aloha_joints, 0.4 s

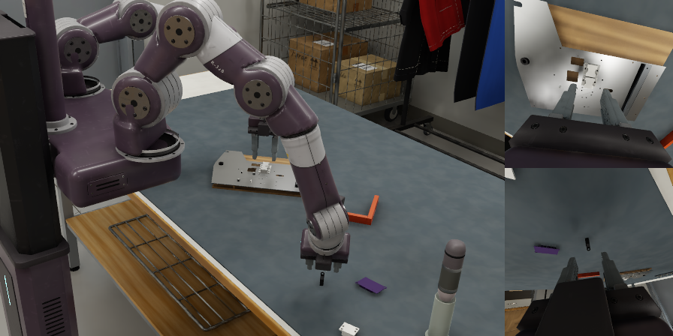R joints 53 33 80 47 57 42 32, 360 -379 74, 39 39 -83, -71 71 0, 46. L joints -7 72 22 41 1 45 -130, 580 122 74, -1 -1 -100, 70 -72 0, 46. Torso joints 797. Base. Camera -415 -1152 845, 53 72 -45, 81 -59 2
[-0.120, 1.253, 0.381, 0.723, 0.020, 0.784, -2.264, 0.49, 0.918, 0.575, 1.389, 0.815, 0.995, 0.727, 0.562, 0.49, 0.797, 0.000, 0.000, 0.000]

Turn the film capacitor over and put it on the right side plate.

[-0.120, 1.253, 0.381, 0.723, 0.020, 0.783, -2.265, 0.49, 1.036, 0.789, 1.339, 0.673, 1.053, 0.911, 0.419, 0.49, 0.797, 0.000, 0.000, 0.000]
